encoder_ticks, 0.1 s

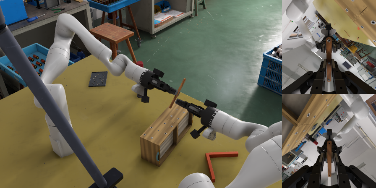R joints -33 64 -42 125 -78 53 128, 400 -36 225, 0 100 -1, -70 1 71, 26. L joints -43 77 -67 122 -61 29 110, 419 30 246, 0 -100 -1, 71 1 -71, 12. Camera -348 -544 945, 57 56 -60, 68 -73 -4
1678,2776,1566,3472,1164,2646,3509,26,1560,2927,1289,3438,1358,2373,3302,12

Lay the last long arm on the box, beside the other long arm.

1639,2721,1602,3463,1233,2665,3410,26,1562,2851,1290,3441,1356,2373,3243,8
